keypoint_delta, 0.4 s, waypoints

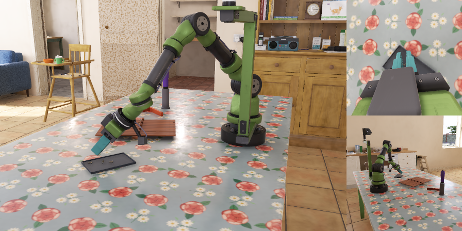R -236 377 971, -65 75 12, 18 0 98, 14. Camera 426, 0 27 96, 100 0 0

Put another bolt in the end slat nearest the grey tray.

R560537489463457508464457508
